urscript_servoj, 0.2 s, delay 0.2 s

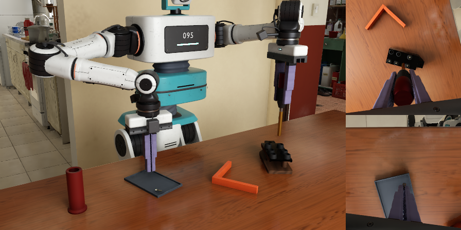R joints 75 70 -91 120 -101 80 -117, 369 -308 32, -1 1 -100, 21 98 1, 3. L joints 96 17 -81 73 -88 102 132, 527 79 219, 0 0 -100, -97 26 0, 32. Torso joints 314. Base. Camera 1189 -802 480, -78 55 -29, 58 82 0
servoj([1.3153, 1.2300, -1.5843, 2.0976, -1.7631, 1.3945, -2.0473]) # right
rq_move(250) # right
servoj([1.6778, 0.2958, -1.4103, 1.2729, -1.5287, 1.7887, 2.3002]) # left
rq_move(192) # left
set_torso([0.314])
set_base([0.000, 0.000, 0.0000])

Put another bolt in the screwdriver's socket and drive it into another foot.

servoj([1.3709, 1.0114, -1.5275, 1.8438, -1.4936, 1.5022, -1.7235]) # right
rq_move(255) # right
servoj([1.6752, 0.2973, -1.4112, 1.2774, -1.5304, 1.7859, 2.3025]) # left
rq_move(211) # left
set_torso([0.316])
set_base([0.000, 0.000, 0.0002])
